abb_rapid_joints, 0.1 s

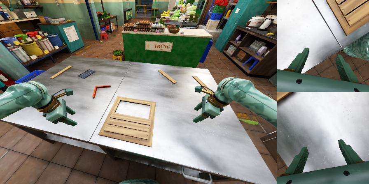R joints 35 66 -28 120 110 -109 15, 421 -325 132, 10 18 -98, 87 -50 0, 72. L joints 47 72 -43 120 110 -98 12, 421 324 135, 10 -18 -98, -87 -50 0, 64. Torso joints 287. Base. Head -2 45. Camera 166 -4 565, 71 -3 -71, -4 -100 0
T_ROB_R: MoveAbsJ [35.5,65.7,-28.0,120.1,110.4,-109.3,15.2], vmax, fine, tool0;
T_ROB_R: g_MoveTo 72.3;
T_ROB_L: MoveAbsJ [47.1,72.0,-43.4,120.2,109.8,-98.4,11.5], vmax, fine, tool0;
T_ROB_L: g_MoveTo 64.3;
Set_torso [287.4];
Set_base [0.0,0.0,0.0];
Set_head [-2.1,44.9];

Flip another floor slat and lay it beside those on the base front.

T_ROB_R: MoveAbsJ [35.7,65.7,-28.1,120.4,110.5,-109.5,15.6], vmax, fine, tool0;
T_ROB_L: MoveAbsJ [46.9,72.3,-43.3,120.1,109.8,-98.1,11.1], vmax, fine, tool0;
Set_base [-1.6,-14.5,1.2];
